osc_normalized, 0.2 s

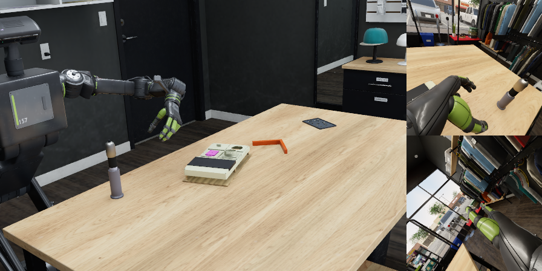R 474 -475 277, 87 49 0, 49 -87 0, 49, tips 69 88 87, 34 146 93, 6 157 97, -23 148 93, -49 124 82. L 493 256 185, -24 -67 -70, -96 29 5, 77, tips 15 -1 124, 24 -93 125, 6 -93 125, -10 -40 66, -21 -39 60. Base. Camera 1710 -889 731, -62 72 -32, 77 64 -6

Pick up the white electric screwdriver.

[-0.002, -0.001, -0.003, 0.000, 0.000, 0.000, -0.03, 0.000, 0.000, 0.000, 0.000, 0.000, 0.000, 0.000, 0.000, 0.000, 0.000, 0.000, 0.000, 0.000, 0.000, 0.000, -0.046, 0.150, -0.009, 0.366, -0.104, 0.054, -0.62, 0.000, 0.000, 0.000, 0.000, 0.000, 0.000, 0.000, 0.000, 0.000, 0.000, 0.000, 0.000, 0.000, 0.000, 0.000, 0.000, 0.000, 0.000]
